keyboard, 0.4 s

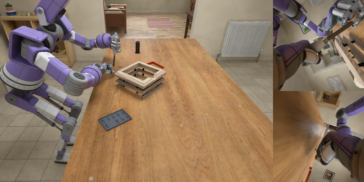R -161 612 1181, 79 39 48, -53 4 84, 0, tips 18 39 107, 19 52 108, 7 44 70, -10 41 62. L -99 438 1171, 73 4 -69, 67 16 72, 0, tips 36 -65 102, 20 -37 69, 5 -36 68, -9 -32 64. Base. Camera 638, 0 56 83, 100 -1 0

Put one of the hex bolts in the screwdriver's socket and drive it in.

R> a2 f9 L> f11 s3
